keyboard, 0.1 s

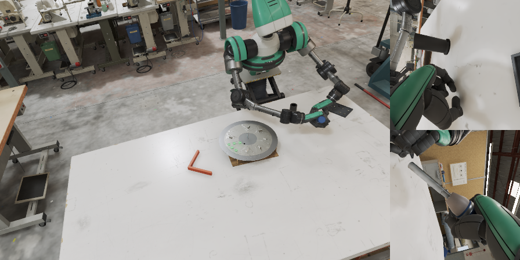R 555 967 1022, 65 55 -53, 76 -48 43, 0, tips 36 65 102, 20 35 71, 5 35 71, -9 30 67, -21 29 66. L 575 1064 1188, -12 85 -52, 98 1 -21, 2, tips 18 -35 106, 19 -60 108, 7 -44 73, -10 -41 65, -21 -39 58. Base. Camera 1064, -8 66 75, 99 13 0

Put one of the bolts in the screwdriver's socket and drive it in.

R> a17 r13 w1 k4 e1 j1
